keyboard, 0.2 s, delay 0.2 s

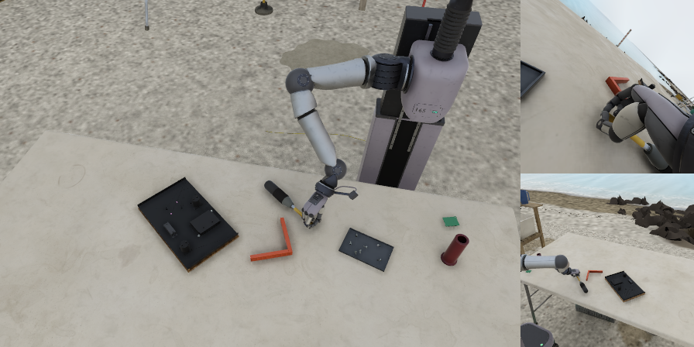R 158 1113 734, -2 96 -26, -76 -18 -62, 0, tips 15 34 89, 16 45 91, 5 37 57, -8 35 51. Base. Camera 1125, -1 76 65, 100 1 0

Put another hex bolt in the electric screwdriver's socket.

> d1 i1 l2
